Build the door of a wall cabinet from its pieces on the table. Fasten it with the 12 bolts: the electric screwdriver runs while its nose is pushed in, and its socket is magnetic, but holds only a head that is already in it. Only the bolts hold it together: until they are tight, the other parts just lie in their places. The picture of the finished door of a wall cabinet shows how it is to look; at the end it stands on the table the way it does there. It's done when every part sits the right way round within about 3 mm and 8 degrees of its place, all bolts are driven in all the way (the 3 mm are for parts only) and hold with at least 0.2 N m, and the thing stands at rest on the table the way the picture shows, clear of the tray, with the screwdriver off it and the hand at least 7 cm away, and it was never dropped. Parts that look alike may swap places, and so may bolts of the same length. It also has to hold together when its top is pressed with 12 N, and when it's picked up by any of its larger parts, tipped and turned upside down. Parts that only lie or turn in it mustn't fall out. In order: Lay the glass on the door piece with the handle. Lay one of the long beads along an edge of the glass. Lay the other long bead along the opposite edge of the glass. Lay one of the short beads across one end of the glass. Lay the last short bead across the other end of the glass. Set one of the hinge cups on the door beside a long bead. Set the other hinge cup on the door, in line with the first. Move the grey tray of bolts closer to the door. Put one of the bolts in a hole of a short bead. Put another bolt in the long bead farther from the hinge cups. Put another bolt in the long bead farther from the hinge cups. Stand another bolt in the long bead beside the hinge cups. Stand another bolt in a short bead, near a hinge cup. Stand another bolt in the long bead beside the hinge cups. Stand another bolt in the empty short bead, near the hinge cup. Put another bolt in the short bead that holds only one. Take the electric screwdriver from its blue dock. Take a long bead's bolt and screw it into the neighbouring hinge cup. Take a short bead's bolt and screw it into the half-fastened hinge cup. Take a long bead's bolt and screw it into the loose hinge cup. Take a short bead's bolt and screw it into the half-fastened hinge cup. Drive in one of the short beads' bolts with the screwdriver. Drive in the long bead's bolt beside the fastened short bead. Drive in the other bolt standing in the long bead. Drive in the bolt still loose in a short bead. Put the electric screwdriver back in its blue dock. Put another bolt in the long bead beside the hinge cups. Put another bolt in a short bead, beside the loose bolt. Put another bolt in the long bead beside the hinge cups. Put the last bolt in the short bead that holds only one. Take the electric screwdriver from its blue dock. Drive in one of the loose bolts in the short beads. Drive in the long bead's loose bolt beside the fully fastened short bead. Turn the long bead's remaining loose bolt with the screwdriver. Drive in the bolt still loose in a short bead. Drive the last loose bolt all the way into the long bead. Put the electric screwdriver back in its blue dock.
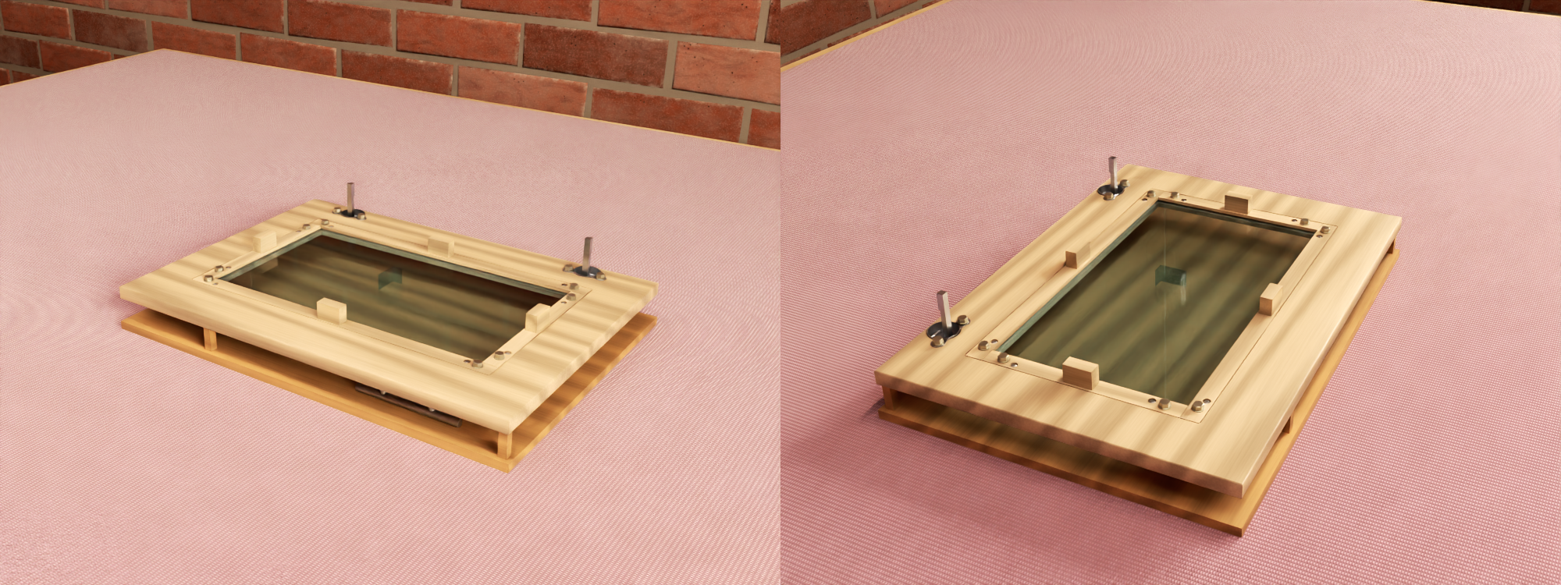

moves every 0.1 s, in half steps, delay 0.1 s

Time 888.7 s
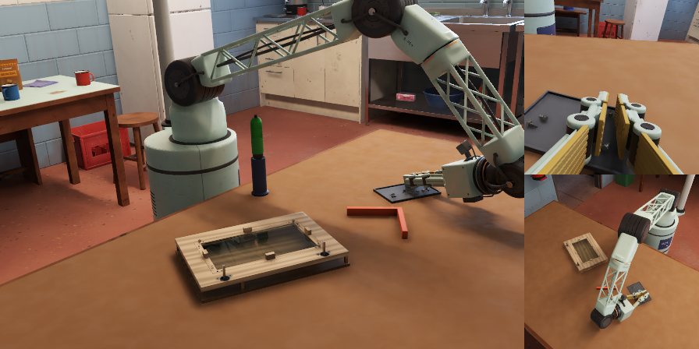C520 R597637592455534583588499548011e570523573

hold
hold
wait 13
R500500500500500500489
hold
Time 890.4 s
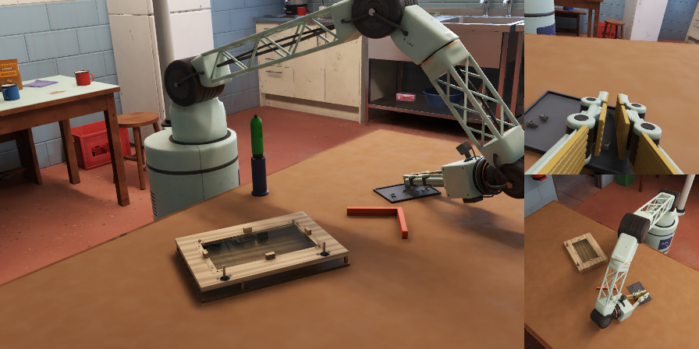C520 R597637592455534583588499548011e570523573

hold
hold
hold
hold
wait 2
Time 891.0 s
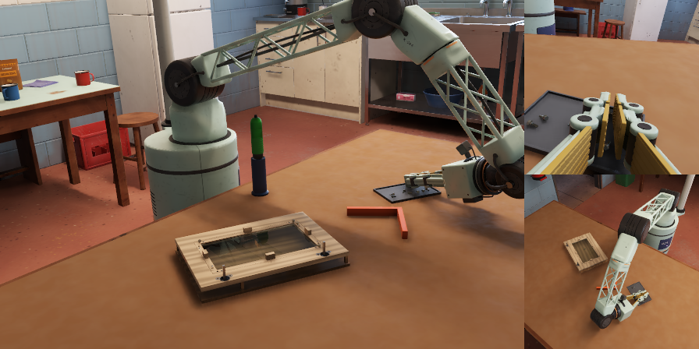C520 R597637592455534583588499548006e570523573

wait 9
R500498500
R499490498
R494480493498500499500
R482466480491500496500
R468460463484502494500
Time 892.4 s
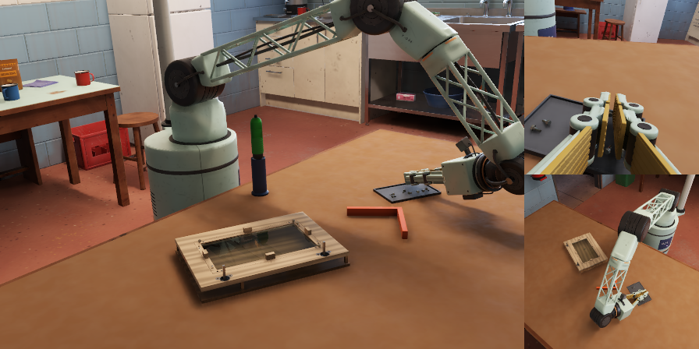C520 R596634591455535582588499548006e569521573

R456464442477502492500
R448472430472502491500
R443474425469502493500
R438472424467500493500
